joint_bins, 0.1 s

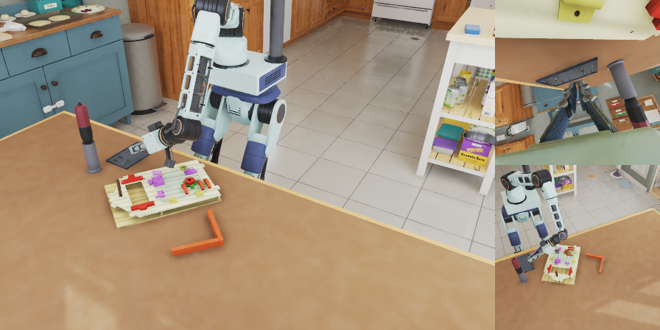R joints -29 64 -10 89 -46 67 -27, 511 -46 51, -4 -85 -53, 99 -9 6, 7. Torso joints 344. Base. Camera 1338 923 773, -71 -46 -54, -54 84 0

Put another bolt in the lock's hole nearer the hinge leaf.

129 119 129 134 131 120 134 13 128 128 128 128
